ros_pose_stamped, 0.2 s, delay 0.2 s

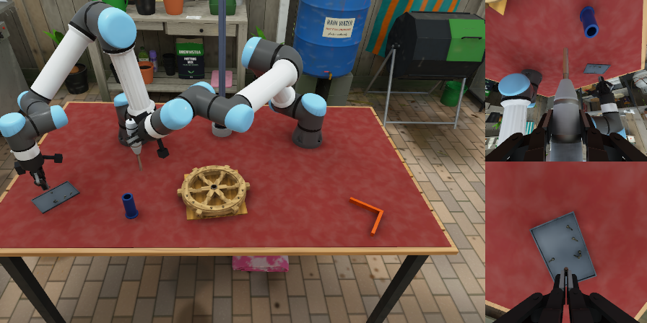R 467 -658 83, -2 1 -100, 90 43 -1, 2. L 495 -271 327, -47 -60 -65, 78 -62 1, 37. Camera 1388 25 1001, -76 5 -65, 3 100 4
right_pose: {position: {x: 0.4666, y: -0.6575, z: 0.0830}, orientation: {x: -0.534, y: -0.846, z: 0.000, w: 0.011}}
right_gripper: {position: 0.0019}
left_pose: {position: {x: 0.4946, y: -0.2714, z: 0.3272}, orientation: {x: 0.818, y: 0.393, z: -0.376, w: 0.186}}
left_gripper: {position: 0.0370}

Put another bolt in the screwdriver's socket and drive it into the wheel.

right_pose: {position: {x: 0.4753, y: -0.6156, z: 0.1233}, orientation: {x: -0.488, y: -0.865, z: -0.052, w: 0.100}}
right_gripper: {position: 0.0003}
left_pose: {position: {x: 0.4947, y: -0.2713, z: 0.3282}, orientation: {x: 0.818, y: 0.392, z: -0.377, w: 0.186}}
left_gripper: {position: 0.0272}
